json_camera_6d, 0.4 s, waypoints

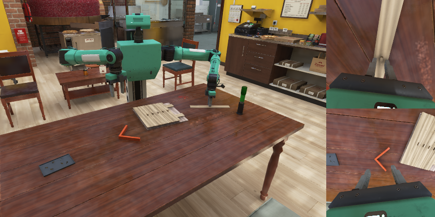R -259 -89 1233, -1 89 45, 64 -34 69, 60. L 363 -36 1690, -1 89 45, 1 45 -89, 24. Base. Camera 747, 1 -89 -45
{"right": {"position": [-0.259, -0.089, 1.233], "rotation": [-0.765, -0.294, 0.572, 0.644, -0.338, 0.687], "gripper": 0.060}, "left": {"position": [0.363, -0.036, 1.690], "rotation": [1.000, 0.006, 0.019, 0.014, 0.451, -0.892], "gripper": 0.024}, "base": [0.000, 0.000, 0.000]}

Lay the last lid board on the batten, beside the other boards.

{"right": {"position": [-0.259, -0.089, 1.233], "rotation": [-0.765, -0.294, 0.573, 0.644, -0.339, 0.686], "gripper": 0.060}, "left": {"position": [0.363, -0.029, 1.693], "rotation": [1.000, 0.005, 0.019, 0.015, 0.449, -0.893], "gripper": 0.024}, "base": [0.000, 0.000, 0.000]}
